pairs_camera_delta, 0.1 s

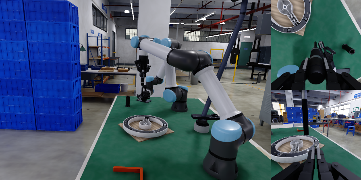R 47 70 1496, -36 20 -91, -93 -11 34, 2. L 60 -127 1409, -3 97 23, -76 -17 63, 29. Camera 542, 3 -97 -23

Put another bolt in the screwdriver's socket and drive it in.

R: position x=+0 y=+0 z=+0 rotation rx=-0.1 ry=+0.0 rz=+0.0 grip=+1 | L: position x=-14 y=+0 z=+19 rotation rx=+0.2 ry=+0.0 rz=+0.0 grip=-29
